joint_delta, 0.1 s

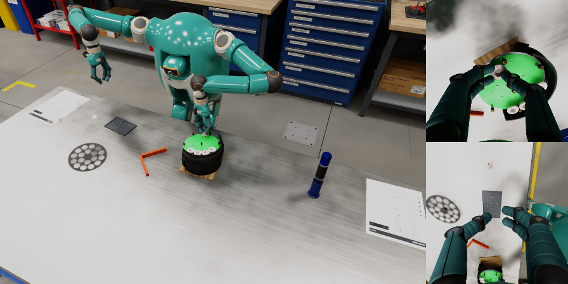R joints 79 96 -48 131 107 -91 -121, 342 -299 252, 0 1 -100, -100 4 0, 17, tips 0 -18 145, 12 17 146, -12 17 146. L joints 64 75 -49 131 -101 96 132, 372 264 136, 5 10 -99, 45 88 12, 10, tips 0 15 146, 12 -12 147, -12 -12 147. Torso joints 456. Base. Camera 1307 725 1007, -68 -30 -67, -40 91 -1

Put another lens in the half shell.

R500500500500500500500501t500500500i500500500m500500500 L500500500500500500500490t500494498i500504499m500504499 B500500500
